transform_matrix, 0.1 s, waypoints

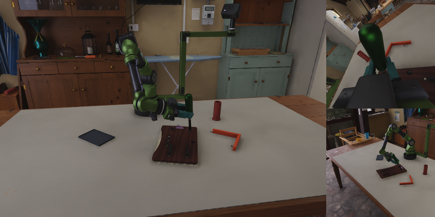R 380 152 140, -15 95 -29, 91 2 -40, 33. Camera 1257 -93 507, -92 14 -36, 15 99 0
matrix: 0.378 0.914 -0.147 0.380 0.321 0.019 0.947 0.152 0.869 -0.405 -0.286 0.140; gripper: 0.033

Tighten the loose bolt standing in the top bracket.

matrix: 0.377 0.915 -0.141 0.377 0.322 0.014 0.947 0.153 0.868 -0.402 -0.290 0.149; gripper: 0.000
